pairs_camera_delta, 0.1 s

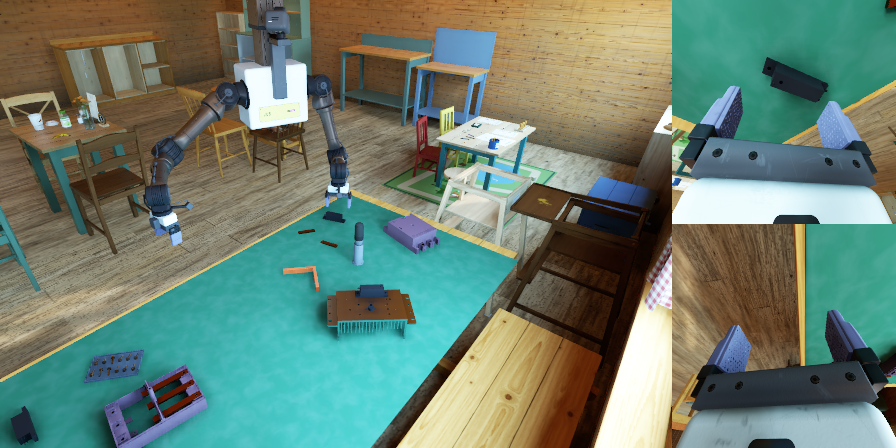R -628 45 1501, -1 85 53, 79 33 -52, 94. L 11 -98 1926, 0 85 52, -99 -7 13, 94. Base. Camera 1024, 0 -85 -53

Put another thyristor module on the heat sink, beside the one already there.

R: position x=+0 y=+0 z=+0 rotation rx=+0.0 ry=+0.0 rz=-0.1 | L: position x=-22 y=+5 z=+11 rotation rx=+0.0 ry=+9.0 rz=+6.4 | base forward=+0 left=+0 turn_left=+0.0
